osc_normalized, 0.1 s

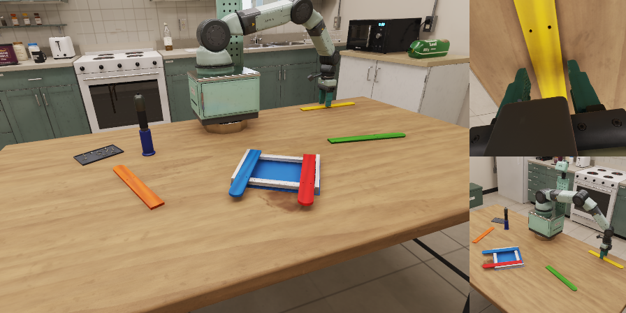R -65 562 25, 0 0 -100, 100 -6 0, 50. Camera 1168 -337 431, -86 28 -43, 32 95 -4

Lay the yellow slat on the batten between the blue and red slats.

[-0.004, -0.001, -0.020, 0.000, 0.000, 0.000, -0.07]
